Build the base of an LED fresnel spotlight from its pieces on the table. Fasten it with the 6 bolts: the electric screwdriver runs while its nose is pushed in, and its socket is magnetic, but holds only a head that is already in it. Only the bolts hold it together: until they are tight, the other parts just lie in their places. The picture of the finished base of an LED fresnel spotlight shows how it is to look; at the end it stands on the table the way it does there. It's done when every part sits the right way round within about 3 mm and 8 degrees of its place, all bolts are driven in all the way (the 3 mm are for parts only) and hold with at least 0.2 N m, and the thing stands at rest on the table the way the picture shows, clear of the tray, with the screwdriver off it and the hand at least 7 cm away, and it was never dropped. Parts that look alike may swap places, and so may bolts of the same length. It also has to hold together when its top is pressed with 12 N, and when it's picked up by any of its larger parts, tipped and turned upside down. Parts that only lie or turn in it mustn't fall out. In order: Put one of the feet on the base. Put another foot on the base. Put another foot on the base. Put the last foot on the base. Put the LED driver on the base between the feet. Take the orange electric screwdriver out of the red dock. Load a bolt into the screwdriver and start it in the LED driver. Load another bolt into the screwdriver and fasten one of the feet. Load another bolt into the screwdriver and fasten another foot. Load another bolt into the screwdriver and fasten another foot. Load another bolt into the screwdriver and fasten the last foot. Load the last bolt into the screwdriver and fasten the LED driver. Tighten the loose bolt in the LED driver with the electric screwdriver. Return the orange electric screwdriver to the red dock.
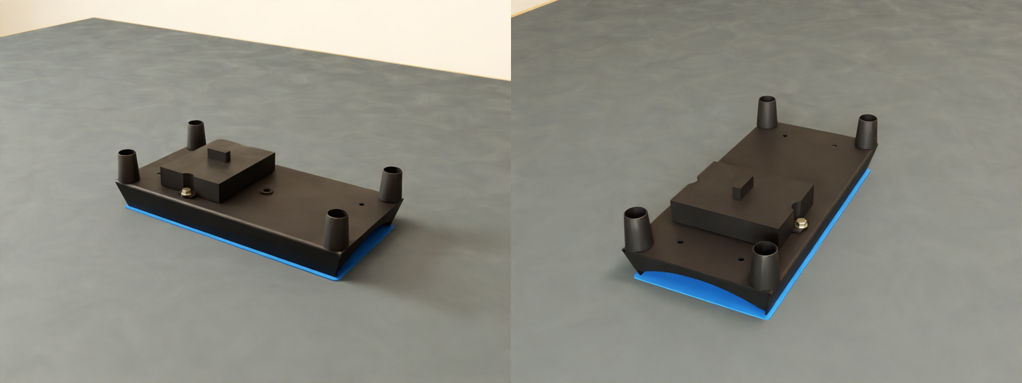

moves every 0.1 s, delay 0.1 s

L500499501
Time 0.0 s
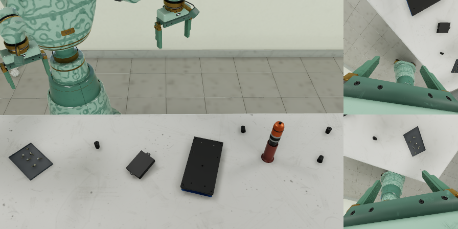C546 R382682465499600499418499443110e311637474 L502666500500600500419500442110e452638546

R500500501
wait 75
B501501499
B502503499
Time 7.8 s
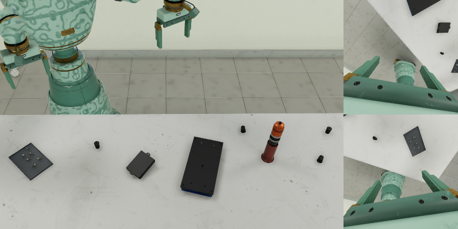C546 R382682465499600499418499443110e311637474 L502666500500600500419500442110e452638546

R500499500 L500500500 B503504498
B504506496
B506508495
B508510494
